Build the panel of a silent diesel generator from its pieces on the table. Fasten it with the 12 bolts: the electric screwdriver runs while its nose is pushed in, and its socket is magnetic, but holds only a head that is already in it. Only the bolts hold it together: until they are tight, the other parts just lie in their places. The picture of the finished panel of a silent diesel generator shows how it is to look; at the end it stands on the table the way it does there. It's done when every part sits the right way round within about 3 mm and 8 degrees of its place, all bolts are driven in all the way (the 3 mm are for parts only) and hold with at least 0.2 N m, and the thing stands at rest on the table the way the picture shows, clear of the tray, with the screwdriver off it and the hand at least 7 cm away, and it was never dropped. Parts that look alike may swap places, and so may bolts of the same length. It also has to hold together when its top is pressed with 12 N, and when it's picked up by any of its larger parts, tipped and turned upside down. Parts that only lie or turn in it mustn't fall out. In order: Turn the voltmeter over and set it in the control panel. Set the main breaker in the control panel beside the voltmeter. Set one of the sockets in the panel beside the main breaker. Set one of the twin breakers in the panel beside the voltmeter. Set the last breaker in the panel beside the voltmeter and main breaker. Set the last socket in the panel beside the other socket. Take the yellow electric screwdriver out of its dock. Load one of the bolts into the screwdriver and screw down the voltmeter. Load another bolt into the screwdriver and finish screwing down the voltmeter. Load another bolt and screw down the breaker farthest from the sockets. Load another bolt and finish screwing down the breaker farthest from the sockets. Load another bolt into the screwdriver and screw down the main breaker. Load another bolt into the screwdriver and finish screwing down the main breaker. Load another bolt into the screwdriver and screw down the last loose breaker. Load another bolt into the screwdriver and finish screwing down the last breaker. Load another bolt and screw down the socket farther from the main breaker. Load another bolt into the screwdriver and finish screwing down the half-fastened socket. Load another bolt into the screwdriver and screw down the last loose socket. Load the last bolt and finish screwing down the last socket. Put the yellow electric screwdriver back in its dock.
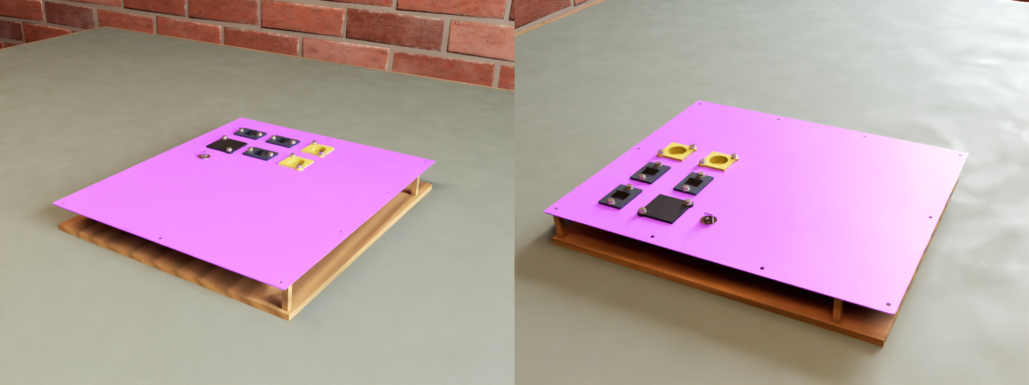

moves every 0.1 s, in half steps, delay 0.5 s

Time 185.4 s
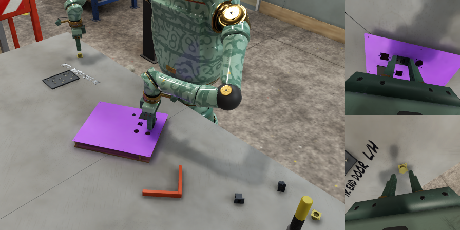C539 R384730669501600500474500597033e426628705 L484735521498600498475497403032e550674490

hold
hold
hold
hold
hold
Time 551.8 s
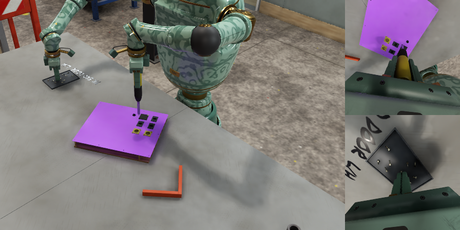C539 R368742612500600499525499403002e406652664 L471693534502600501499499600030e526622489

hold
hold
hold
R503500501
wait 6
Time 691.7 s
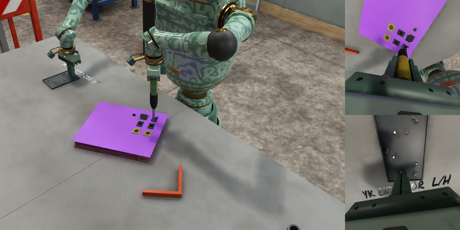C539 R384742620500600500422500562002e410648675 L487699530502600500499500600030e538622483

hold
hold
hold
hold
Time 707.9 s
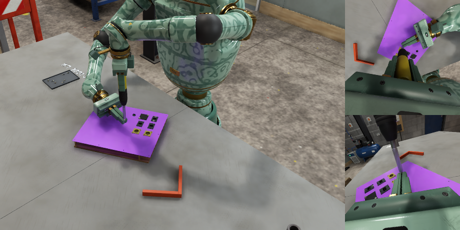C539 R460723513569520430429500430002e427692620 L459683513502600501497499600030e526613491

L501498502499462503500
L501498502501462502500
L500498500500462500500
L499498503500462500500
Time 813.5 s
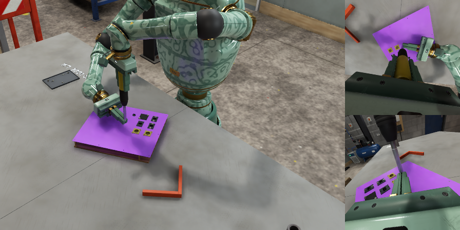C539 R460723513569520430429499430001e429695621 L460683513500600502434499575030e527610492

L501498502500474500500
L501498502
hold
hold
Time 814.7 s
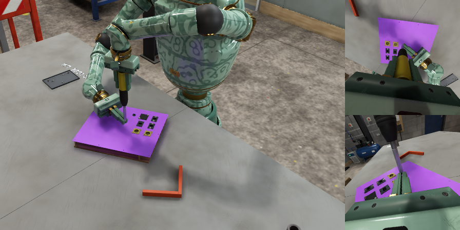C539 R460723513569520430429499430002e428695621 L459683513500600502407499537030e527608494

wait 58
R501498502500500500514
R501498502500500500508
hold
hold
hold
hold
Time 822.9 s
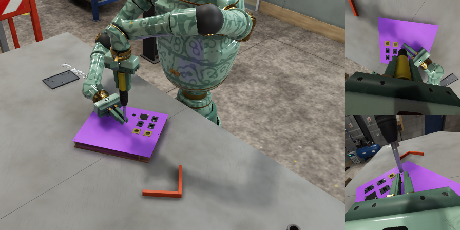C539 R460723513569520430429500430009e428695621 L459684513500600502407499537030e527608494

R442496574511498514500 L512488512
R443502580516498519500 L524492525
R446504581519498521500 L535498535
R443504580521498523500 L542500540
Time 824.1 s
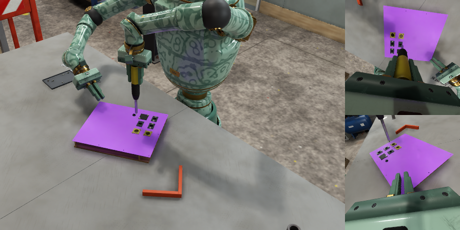C539 R430722550559553439430497429009e411675652 L470684524499600502407499537030e532603493

R441504584522498522500 L500510500
R441504584522498524500
R441502584522496524500 L501498502
R441502584523496523500
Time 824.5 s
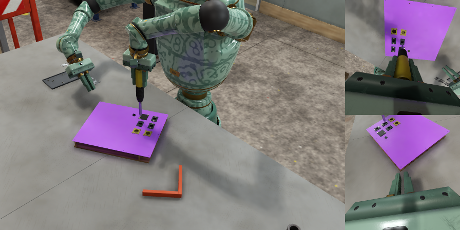C539 R417724568548572450432495427009e409665663 L473690527500600502407499537030e530605493

R442506586523496523500
R442508586523498523500
R441506584523498523500
R438504584523496523500
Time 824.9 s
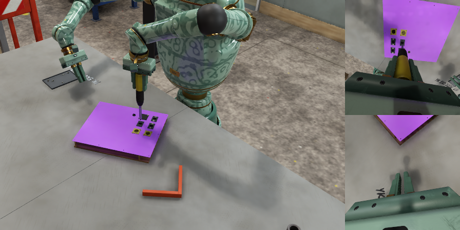C539 R404725586536586463434495425009e410657671 L473693527500600502407499537030e529607492

R440502580522496522500
R447502576521498520500
R460512561516498516500
R473524541511498510500
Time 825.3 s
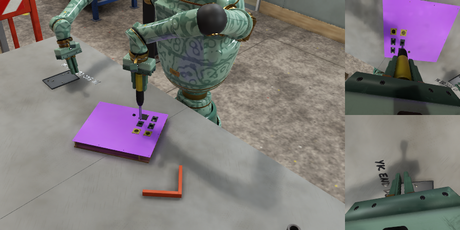C539 R392726604521595478436496423009e412651678 L473694527500600502407499537030e529607492

R486534523506500506500
R494540510505500504500
R499536503
R501524502
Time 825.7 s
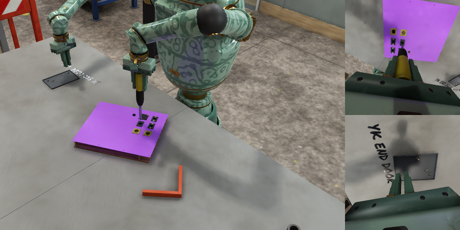C539 R381727619507599492438498421009e414648682 L473694527500600502407499537030e529607492

R503514501
hold
hold
hold
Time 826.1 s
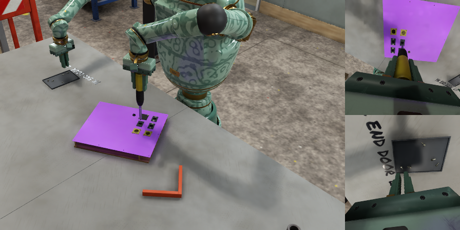C539 R375734627500600500439500421009e414650682 L473693527500600502407499537030e529607492

hold
hold
hold
hold
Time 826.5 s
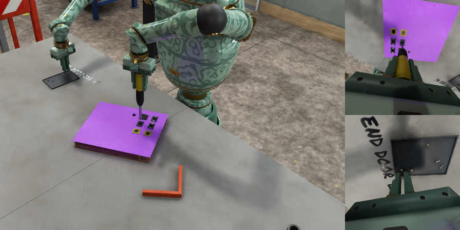C539 R375738627500600500439500421009e413651681 L473693527500600502407499537030e529607492

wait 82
R502500499
R503500498503500498500
R503500498506498494500e491500485
R505500497509498492500
R507500496511498491500
R505500497512498493500
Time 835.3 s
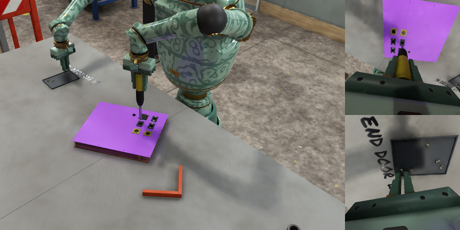C539 R375738627500600500439500421009e413651681 L473693527500600502407499537030e529607492

R505498497510498494500
R505498497509498492500
R505500497508498493500
R503500498505498497500
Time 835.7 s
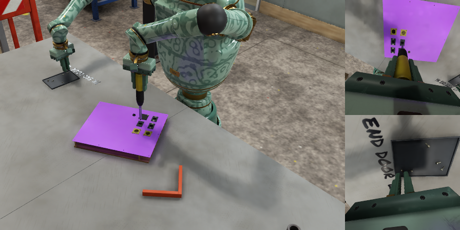C539 R376738627504600504440506420009e412652678 L473694527500600502407499537030e529607492

R504498500503498498500
R503498501502500499500
hold
hold
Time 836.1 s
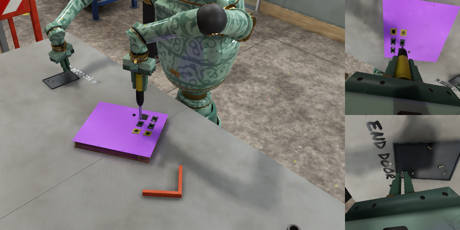C539 R377738626509599512442515420009e410653673 L473693527500600502407499537030e529607492

hold
hold
hold
hold
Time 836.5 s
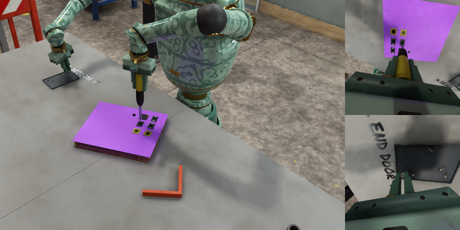C539 R378738626511598515443519420009e409654672 L473693527500600502407499537030e529607492

R500500500
R500504500
R501508502
R501508502
R500506500
R500506500
R500508500
R502508499
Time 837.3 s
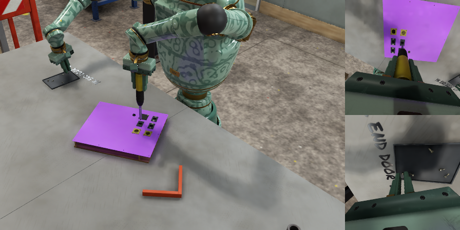C539 R378739626511598515443519420009e409654671 L473693527500600502407499537030e529607492

R503506501
R501498502
hold
hold
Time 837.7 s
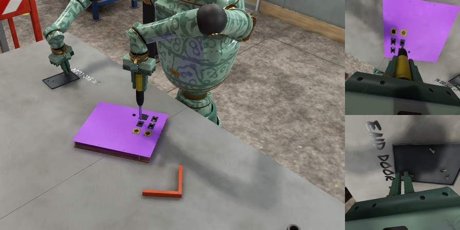C539 R377741626511598515443519420009e409655671 L473693527500600502407499537030e529607492

hold
hold
hold
hold
hold
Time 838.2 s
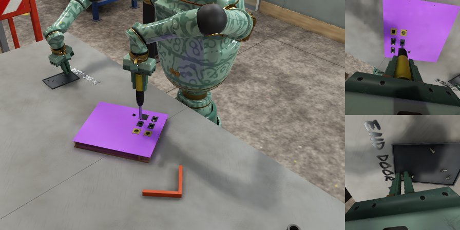C539 R377741626511598515443519420010e409655671 L473693527500600502407499537030e529607492

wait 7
R502500499500500500503
R502500499500500500503
R503500501500500500503
R502500499500500500495
hold
R500500500500500500497
R502500499
R507498496
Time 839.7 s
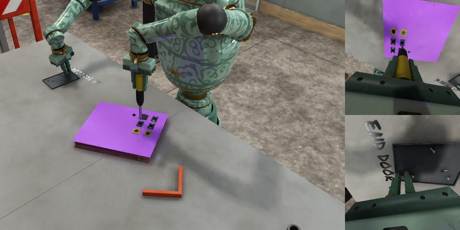C539 R377741626511598515442519420012e409655671 L473693527500600502407499537030e529607492

R510498494498500501507
R508500493
R506500494500500500514
R503500498500500500505
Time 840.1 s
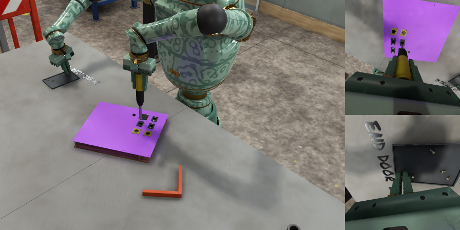C539 R378741626511598516443519420006e409655670 L473693527500600502407499537030e529607492

hold
R498500501497500502500
R495498503493500504500
R494498506491500508500
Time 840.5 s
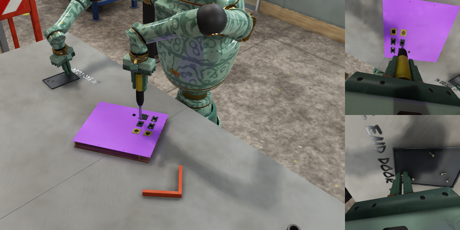C539 R379741624511598515442518420006e409655671 L473693527500600502407499537030e529607492

R492500507489500509500
R492500507488500507500
R492500507488500507500
R495500503489500509500
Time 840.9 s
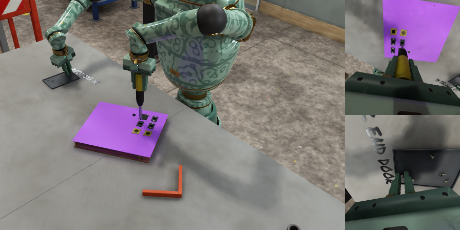C539 R379741624510598514442517420011e409655671 L473694527500600502407499537030e529607492

R498500504491500508500
R498502504
hold
R500500500498500501500
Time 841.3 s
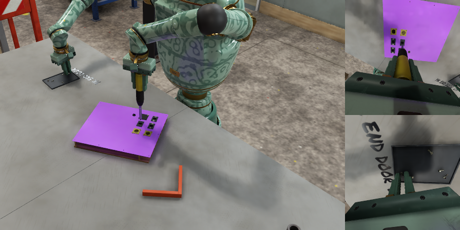C539 R378741625505600507442508419011e411654675 L473693527500600502407499537030e529607492

hold
R503500501
hold
hold
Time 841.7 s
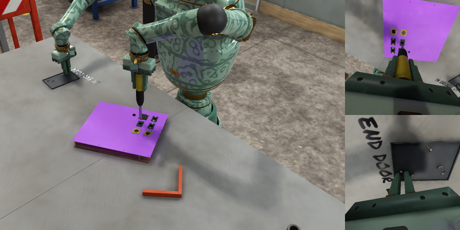C539 R376742626500600500441500419011e412652679 L473693527500600502407499537030e529607492

hold
hold
hold
hold
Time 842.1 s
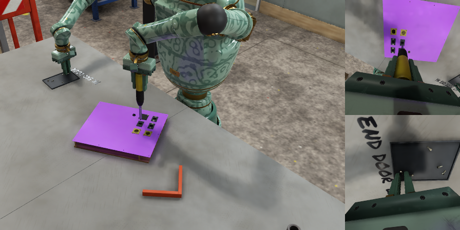C539 R376742626499600499441499419011e413652679 L473693527500600502407499537030e529607492

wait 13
R501500502500498500500
R500500500500494500500
R500500500500490500500
R499500498500486500500
R499500498500482500500
R499500498500482500500
R499500498500482500500
R501500497500486500500
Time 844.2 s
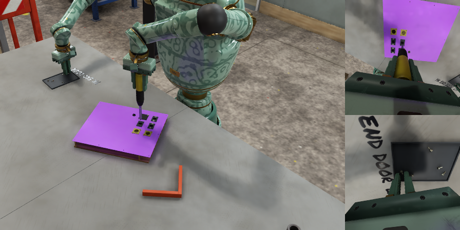C539 R377742626500600500443499418012e413652679 L473693527500600502407499537030e529607492

R501500497500490500500
R501500497
hold
R501500497498500501489
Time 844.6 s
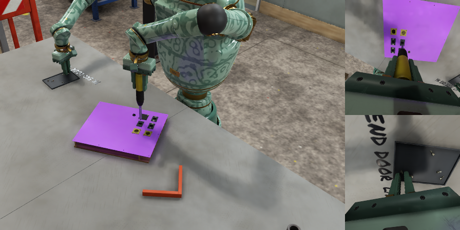C539 R376742626500600500453500412011e412653679 L473693527500600502407499537030e529607492

hold
hold
hold
hold
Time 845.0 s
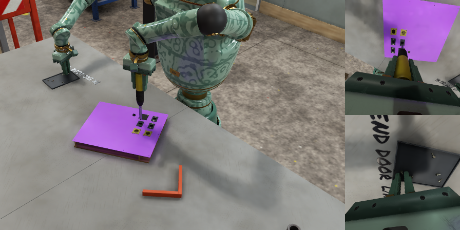C539 R376742626500600500460500408011e412653678 L473693527500600502407499537030e529607492

hold
hold
hold
hold
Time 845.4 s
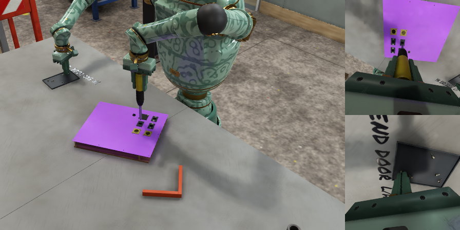C539 R376742625499600500461499408002e412653678 L473693527500600502407499537030e529607492

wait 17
L501500502
L504504502
L505508504
L505508504
L504506502
L501506502
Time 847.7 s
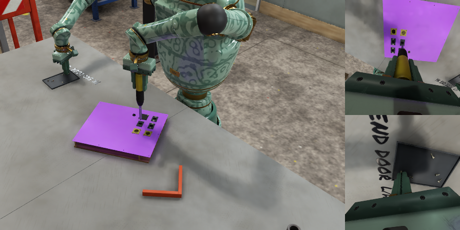C539 R376742625499600500461499408002e412653678 L473694527500600502407499537030e529607492

L500506500
L501496502
hold
L500498500
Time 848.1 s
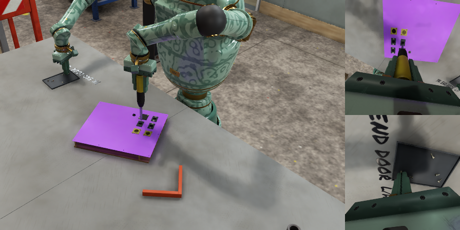C539 R376742625499600500461499408002e412653678 L474695528500600502407499537030e529608492

hold
hold
hold
hold
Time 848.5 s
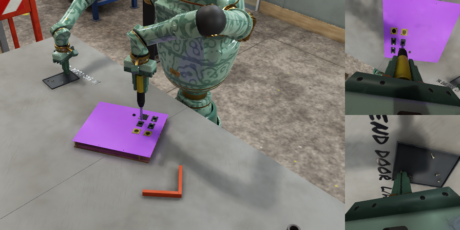C539 R376742625499600500460499408002e412653678 L474696528500600502407499537030e529608492

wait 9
L500500500
hold
L498500501
L500500500
L502500499
L504500500
